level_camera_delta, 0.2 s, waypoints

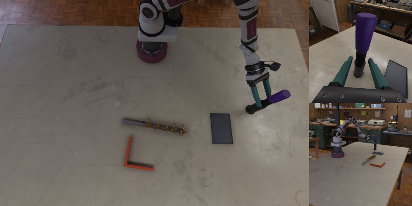R 486 663 222, 42 50 -76, -87 0 -49, 50. Camera 781, 1 95 30, 100 -1 0

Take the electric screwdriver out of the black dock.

R509499485500500500500
